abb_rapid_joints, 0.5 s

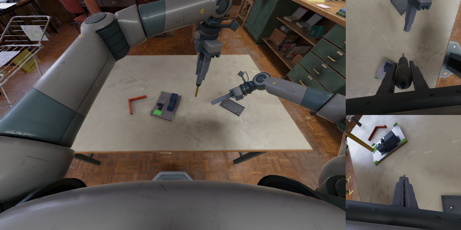R joints 63 61 -80 93 -58 54 -20, 591 -264 83, 5 73 -69, 55 -59 -58, 2. L joints 95 -3 -81 76 -87 99 6, 593 -140 292, 0 -1 -100, -96 -28 0, 34. Torso joints 699. Base. Head -1 56. Camera 127 -4 651, 55 0 -84, -1 -100 0
T_ROB_R: MoveAbsJ [62.7,61.0,-80.4,93.2,-58.4,54.0,-20.2], vmax, fine, tool0;
T_ROB_R: g_MoveTo 1.5;
T_ROB_L: MoveAbsJ [95.0,-3.1,-81.2,75.6,-87.4,99.2,5.7], vmax, fine, tool0;
T_ROB_L: g_MoveTo 34.3;
Set_torso [698.5];
Set_base [0.0,0.0,0.0];
Set_head [-0.5,56.5];

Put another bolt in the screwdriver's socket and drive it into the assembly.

T_ROB_R: MoveAbsJ [57.7,59.9,-76.0,94.5,-52.5,50.0,-46.6], vmax, fine, tool0;
T_ROB_R: g_MoveTo 0.0;
T_ROB_L: MoveAbsJ [97.0,-5.8,-82.0,72.7,-85.9,98.4,4.8], vmax, fine, tool0;
T_ROB_L: g_MoveTo 24.4;
Set_torso [688.7];
Set_base [0.1,0.1,0.0];
Set_head [-0.7,56.5];
